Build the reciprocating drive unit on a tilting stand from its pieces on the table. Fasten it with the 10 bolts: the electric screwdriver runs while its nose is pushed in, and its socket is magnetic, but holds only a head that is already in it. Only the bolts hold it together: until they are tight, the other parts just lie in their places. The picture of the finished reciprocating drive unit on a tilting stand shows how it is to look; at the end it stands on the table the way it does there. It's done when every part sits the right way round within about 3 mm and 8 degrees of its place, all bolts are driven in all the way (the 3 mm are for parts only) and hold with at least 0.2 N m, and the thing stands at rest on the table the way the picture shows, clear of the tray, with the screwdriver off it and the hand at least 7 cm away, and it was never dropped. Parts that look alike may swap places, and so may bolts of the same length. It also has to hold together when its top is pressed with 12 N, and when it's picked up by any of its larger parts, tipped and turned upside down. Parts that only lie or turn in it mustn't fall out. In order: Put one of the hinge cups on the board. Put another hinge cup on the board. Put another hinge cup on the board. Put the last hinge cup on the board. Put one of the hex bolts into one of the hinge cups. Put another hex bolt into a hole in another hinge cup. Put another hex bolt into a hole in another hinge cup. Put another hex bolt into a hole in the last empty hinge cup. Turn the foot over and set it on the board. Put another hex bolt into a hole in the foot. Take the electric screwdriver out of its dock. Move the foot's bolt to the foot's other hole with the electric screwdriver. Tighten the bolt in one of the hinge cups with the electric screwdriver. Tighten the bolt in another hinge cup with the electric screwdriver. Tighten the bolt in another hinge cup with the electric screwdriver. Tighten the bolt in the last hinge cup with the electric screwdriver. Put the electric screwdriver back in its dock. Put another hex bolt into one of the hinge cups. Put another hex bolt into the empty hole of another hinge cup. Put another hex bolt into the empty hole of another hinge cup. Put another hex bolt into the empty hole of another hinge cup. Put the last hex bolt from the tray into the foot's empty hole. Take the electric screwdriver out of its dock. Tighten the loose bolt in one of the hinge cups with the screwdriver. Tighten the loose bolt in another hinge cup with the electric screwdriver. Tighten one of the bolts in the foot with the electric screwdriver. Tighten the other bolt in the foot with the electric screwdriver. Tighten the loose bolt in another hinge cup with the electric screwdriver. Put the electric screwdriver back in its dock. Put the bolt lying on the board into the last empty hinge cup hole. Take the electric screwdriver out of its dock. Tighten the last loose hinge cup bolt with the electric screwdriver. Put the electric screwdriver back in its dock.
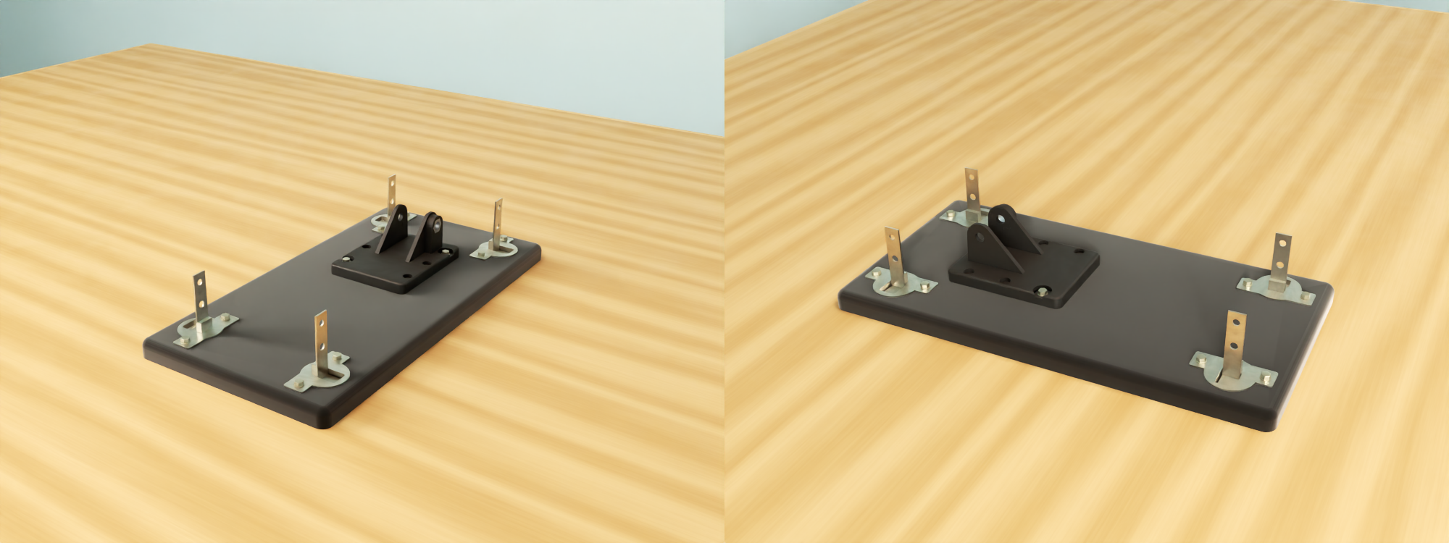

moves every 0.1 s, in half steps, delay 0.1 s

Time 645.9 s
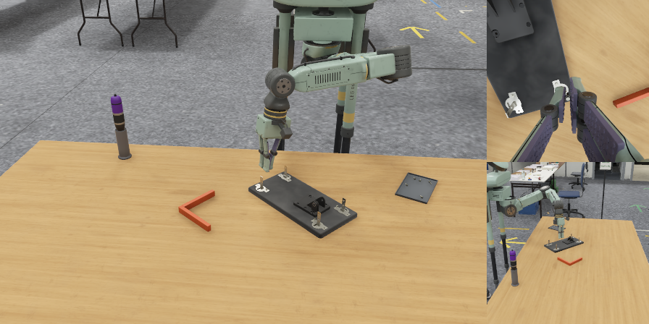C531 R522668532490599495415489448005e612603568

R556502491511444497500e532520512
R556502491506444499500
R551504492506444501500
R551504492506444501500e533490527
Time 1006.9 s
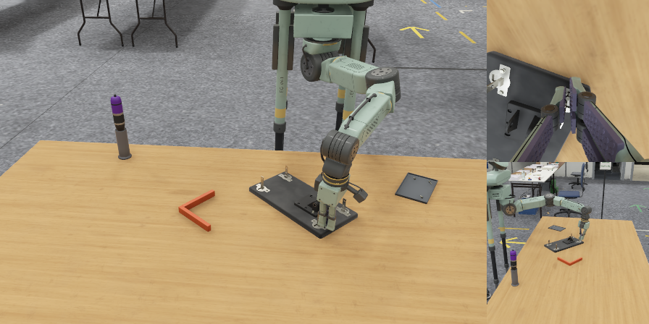C531 R558688489499599513446511416004e604619559

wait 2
R499500498
R500500498e498494500
hold
R502502500
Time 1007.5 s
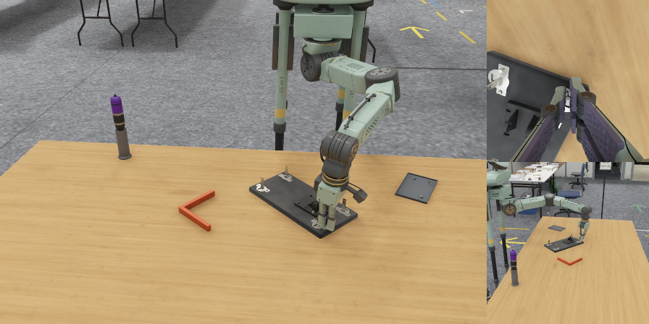C531 R558688489499599513446511416004e603618559

hold
R500500500
R500500502
R498498501
hold
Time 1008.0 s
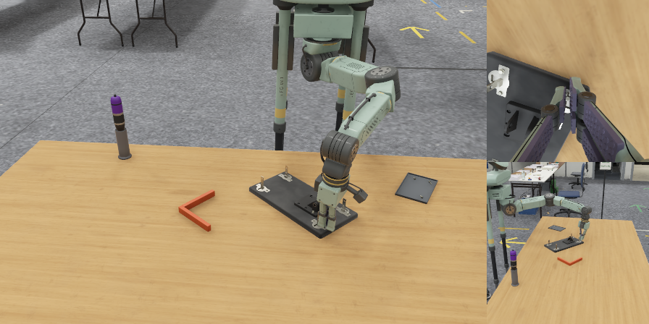C531 R558689489499599513447510416004e604618559

hold
hold
R500500498
hold
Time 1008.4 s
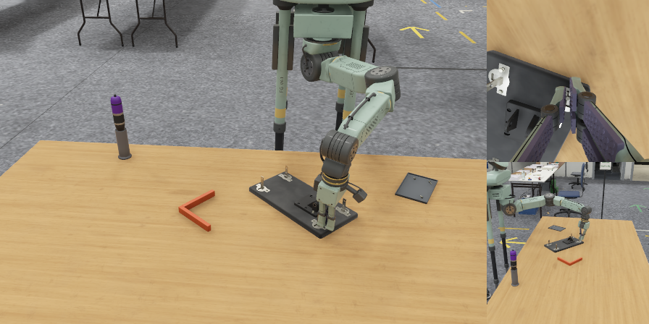C531 R557688489499599513446511416004e603618559

hold
hold
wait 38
R501502502
hold
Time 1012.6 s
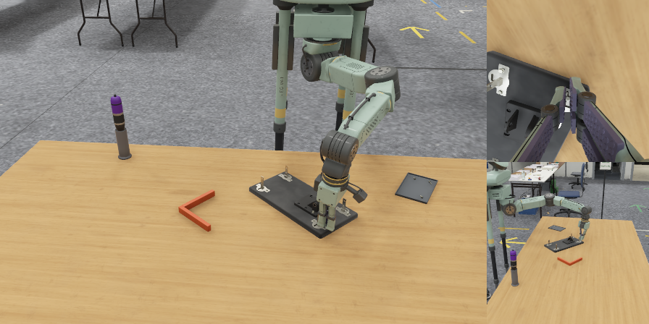C531 R558688489499599513446511416004e603618559

hold
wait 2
R500502498
hold
R500502500
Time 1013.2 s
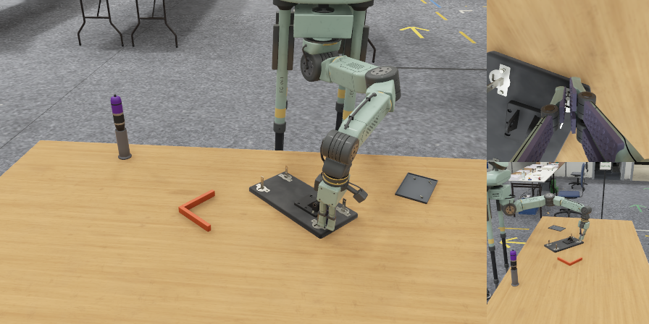C531 R558688489499599513446511416004e603619559

hold
R500500502
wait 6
R500500502
hold
hold
hold
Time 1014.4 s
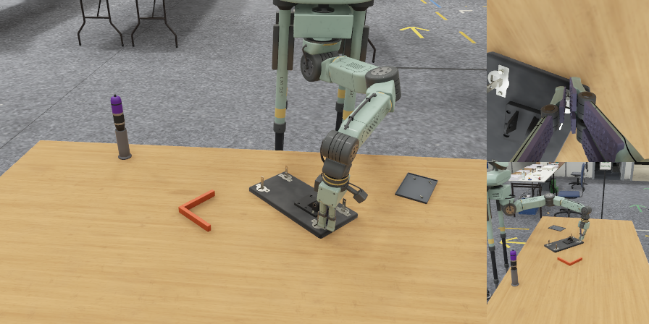C531 R558689489499599513446510416004e604619559

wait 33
R500500502500502502500
R501500502497502503500
R501502502495500505500
R501502502493500504500
R501502502495500505500
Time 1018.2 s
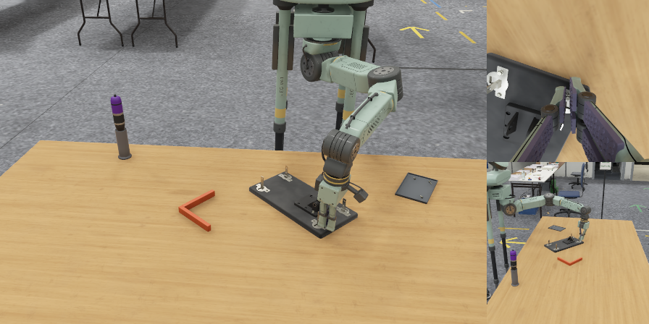C531 R558689489496600509446505416004e607618561

R500502502495500505500
R500504502
R501504502498500501500
R502506500
